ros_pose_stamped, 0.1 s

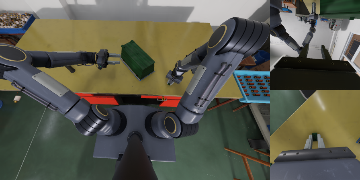R 401 -275 784, 0 0 -100, 52 86 0, 17. L 430 129 1017, 0 -100 -1, 100 0 0, 43. Base. Camera 31 3 1470, 39 2 -92, 5 -100 0
right_pose: {position: {x: 0.4009, y: -0.2750, z: 0.7838}, orientation: {x: -0.268, y: -0.963, z: 0.001, w: 0.001}}
right_gripper: {position: 0.0169}
left_pose: {position: {x: 0.4303, y: 0.1288, z: 1.0167}, orientation: {x: 0.503, y: 0.503, z: -0.496, w: 0.498}}
left_gripper: {position: 0.0429}
base: {forward: 0.0000, left: 0.0000, turn_left: 0.000}

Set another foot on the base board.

right_pose: {position: {x: 0.4041, y: -0.2626, z: 0.8173}, orientation: {x: -0.238, y: -0.971, z: 0.001, w: 0.001}}
right_gripper: {position: 0.0000}
left_pose: {position: {x: 0.4301, y: 0.1289, z: 1.0167}, orientation: {x: 0.504, y: 0.502, z: -0.495, w: 0.499}}
base: {forward: 0.0000, left: -0.0001, turn_left: -0.001}
